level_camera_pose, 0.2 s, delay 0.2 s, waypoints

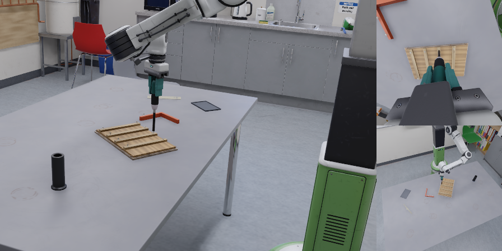R -100 478 1703, 0 100 0, 68 0 -73, 31. Base. Camera 682, 2 34 94, 100 -7 0
R475620676500600500568500427031 B500500500

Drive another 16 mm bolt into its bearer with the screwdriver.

R475620676501600500568499427000
